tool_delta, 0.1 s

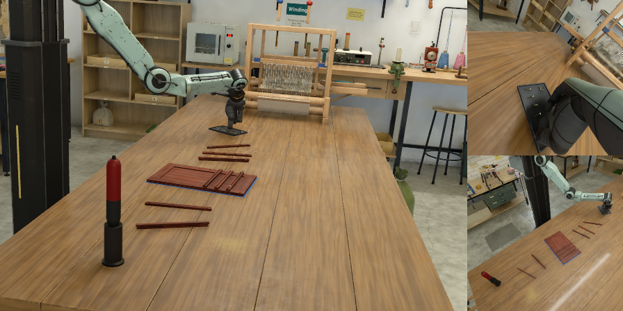R 23 550 2323, 0 100 -5, 4 5 100, 6, tips 22 38 128, 24 74 130, 8 52 89, -13 49 80. Base. Camera 566, 2 28 96, 100 -7 0

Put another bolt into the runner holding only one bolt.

R509501503499499485499t500501500i500499500m500500500r500500499 B500500500
